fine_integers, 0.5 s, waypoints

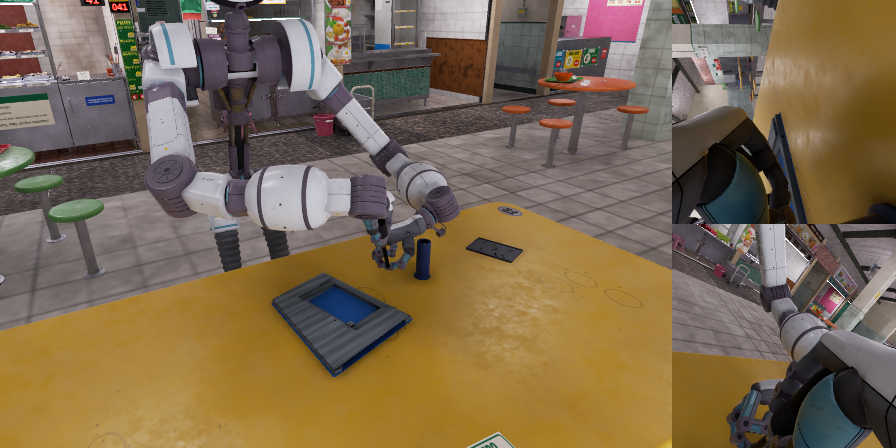R 600 188 937, -23 26 -94, -67 66 34, 24, tips 22 31 153, 35 74 155, 9 77 154. L 577 229 806, 59 -59 -55, 71 70 0, 0, tips 25 -51 133, 28 -66 135, 9 -56 81. Base. Camera 1529 -368 1458, -83 38 -42, 43 90 -3
59962,18842,93721,11397,-27611,-4978,2428,2165,3067,15268,3476,7365,15474,907,7705,15390,57724,22907,80644,8431,20230,-4535,0,2499,-5053,13298,2769,-6647,13464,876,-5575,8056,0,0,0

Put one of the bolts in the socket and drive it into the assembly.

60057,18595,94343,11402,-27617,-4965,930,2444,6367,14206,3156,5968,14970,791,6215,14787,57664,22916,80603,8446,20251,-4522,0,2497,-5280,13178,2860,-6333,13251,877,-5576,8020,23,-9,0
